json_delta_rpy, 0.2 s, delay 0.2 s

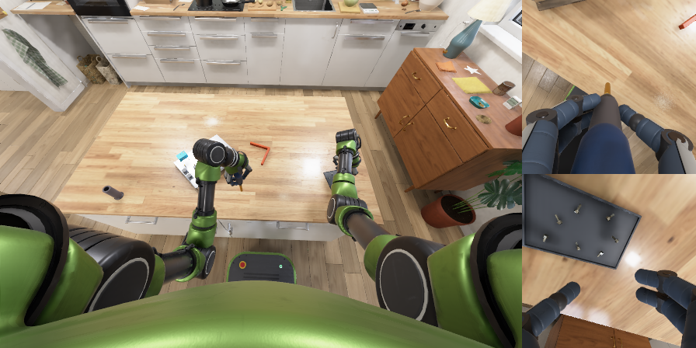R 617 -422 77, 21 -12 -97, 76 64 8, 61, tips 0 -41 141, 12 36 138, -12 37 139. L 441 105 240, 0 0 -100, 50 -86 -1, 19, tips 0 17 145, 12 -18 146, -12 -20 147. Base. Camera 101 2 876, 50 2 -87, 4 -100 0

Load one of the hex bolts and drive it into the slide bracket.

{"right": {"position": {"x": 0.0, "y": 6.2, "z": -12.5}, "rotation": {"roll": 0.7, "pitch": -1.3, "yaw": 0.5}, "grip": 0.24, "thumb": {"thumb_x": 0.0, "thumb_y": 5.5, "thumb_z": -0.1}, "index": {"index_x": 0.0, "index_y": -7.0, "index_z": -0.3}, "middle": {"middle_x": 0.0, "middle_y": -7.4, "middle_z": -0.2}}, "left": {"grip": 0.03}}
